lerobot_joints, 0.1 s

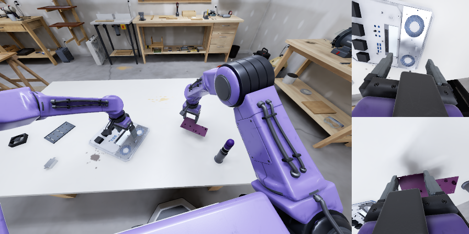R joints 129 -9 -2 84 21 -51 54, 573 -215 84, 2 -3 -100, -66 -75 1, 69. L joints 130 15 28 93 -26 -59 17, 536 163 110, 1 0 -100, -58 -81 0, 91. Torso joints 699. Base. Camera 126 -18 652, 64 -15 -75, -22 -97 0
{"right_j1.pos": 128.5, "right_j2.pos": -8.5, "right_j3.pos": -2.4, "right_j4.pos": 84.2, "right_j5.pos": 21.1, "right_j6.pos": -50.6, "right_j7.pos": 53.8, "right_grip.pos": 73, "left_j1.pos": 129.6, "left_j2.pos": 15.3, "left_j3.pos": 27.5, "left_j4.pos": 93.0, "left_j5.pos": -25.6, "left_j6.pos": -58.7, "left_j7.pos": 16.8, "left_grip.pos": 96, "t1.pos": 699.4, "forward.pos": 0.0, "left.pos": 0.0, "turn_left.pos": 0.0}

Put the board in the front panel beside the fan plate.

{"right_j1.pos": 130.9, "right_j2.pos": -6.2, "right_j3.pos": -0.3, "right_j4.pos": 88.0, "right_j5.pos": 17.0, "right_j6.pos": -48.9, "right_j7.pos": 43.6, "right_grip.pos": 69, "left_j1.pos": 129.6, "left_j2.pos": 15.3, "left_j3.pos": 27.5, "left_j4.pos": 93.1, "left_j5.pos": -25.6, "left_j6.pos": -58.7, "left_j7.pos": 16.9, "left_grip.pos": 96, "t1.pos": 699.4, "forward.pos": 0.0, "left.pos": 0.0, "turn_left.pos": 0.0}
